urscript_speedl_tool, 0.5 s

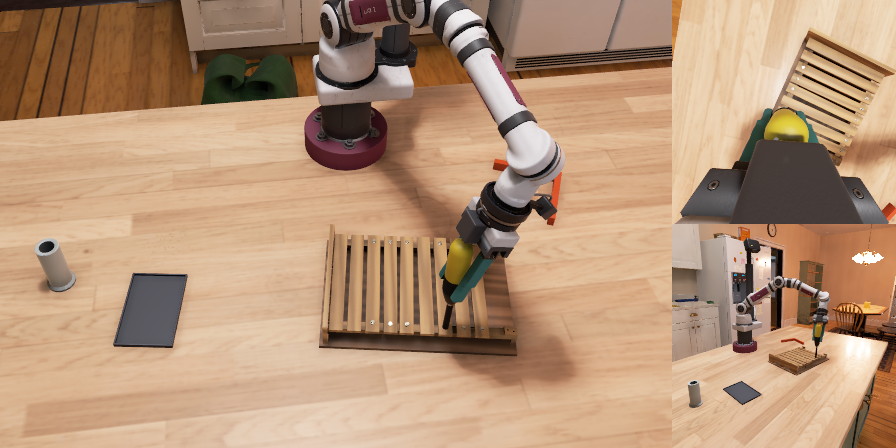R 174 843 657, -32 94 -10, -28 0 96, 34. Camera 995, 0 74 68, 100 0 0

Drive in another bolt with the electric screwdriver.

speedl(in_tool([0.000, 0.000, 0.000, 0.00, 0.00, 0.00]), a=5)
rq_move(178)
